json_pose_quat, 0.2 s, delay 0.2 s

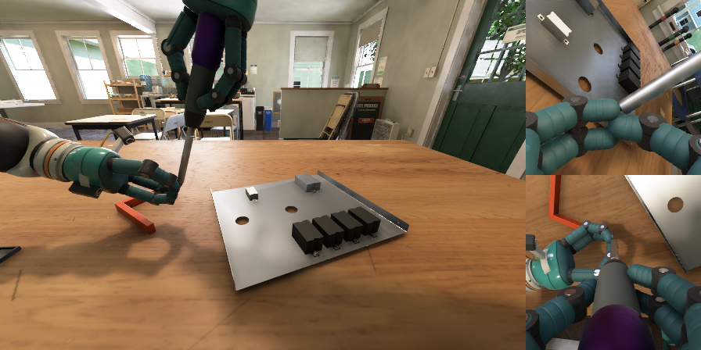R 475 89 232, -8 35 -93, -23 -92 -32, 20, tips 0 -19 145, 12 19 147, -12 17 147. L 467 136 89, 9 -94 -34, -59 -33 74, 0, tips 0 5 129, 12 -4 130, -12 -4 130. Base. Head 0 24. Camera 195 0 236, 91 0 -41, 0 -100 0
{"right": {"position": [0.475, 0.089, 0.232], "rotation": [0.171, -0.977, 0.108, 0.061], "gripper": 0.020, "thumb": [0.000, -0.019, 0.145], "index": [0.012, 0.019, 0.147], "middle": [-0.012, 0.017, 0.147]}, "left": {"position": [0.467, 0.136, 0.089], "rotation": [0.532, 0.786, -0.232, 0.213], "gripper": 0.000, "thumb": [0.000, 0.005, 0.129], "index": [0.012, -0.004, 0.130], "middle": [-0.012, -0.004, 0.130]}, "base": [0.000, 0.000, 0.000], "head": [0.000, 0.420]}

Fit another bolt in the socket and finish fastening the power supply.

{"right": {"position": [0.475, 0.089, 0.233], "rotation": [0.170, -0.977, 0.111, 0.063], "gripper": 0.005, "thumb": [0.000, 0.012, 0.128], "index": [0.012, -0.008, 0.135], "middle": [-0.012, -0.008, 0.135]}, "left": {"position": [0.467, 0.135, 0.089], "thumb": [0.000, 0.003, 0.128], "index": [0.012, -0.001, 0.129], "middle": [-0.012, -0.002, 0.130]}, "head": [0.000, 0.422]}
